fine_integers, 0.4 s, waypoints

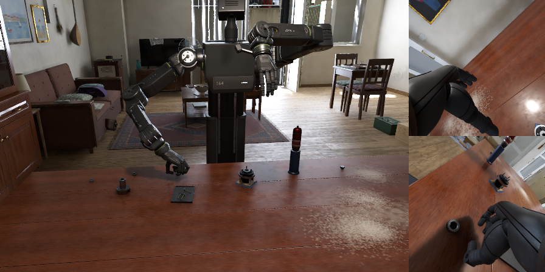R 427 -278 17, 0 0 -100, 17 99 1, 19, tips 14 17 90, 14 62 91, 5 37 62, -8 34 55, -18 33 50. L 564 17 385, -1 0 -100, -100 0 1, 81, tips 13 10 103, 18 -89 104, 3 -90 105, -11 -90 102, -24 -88 86. Base. Camera 1563 -251 582, -94 7 -33, 8 100 -1
42709,-27809,1691,2702,31296,79,1932,1358,1723,9049,1376,6169,9145,542,3661,6233,-843,3381,5542,-1811,3272,5015,56449,1749,38521,22168,-22186,-76,8060,1264,1034,10330,1774,-8905,10425,332,-8954,10524,-1055,-9011,10210,-2367,-8788,8574,0,0,0

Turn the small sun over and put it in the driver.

39087,-27728,1179,2704,31297,80,1898,1327,1695,9033,1363,6209,9165,549,3671,6210,-849,3389,5517,-1790,3265,5020,56444,1734,38523,22168,-22186,-67,8060,1264,1034,10330,1774,-8905,10425,332,-8954,10524,-1055,-9011,10210,-2367,-8788,8574,5,-13,1
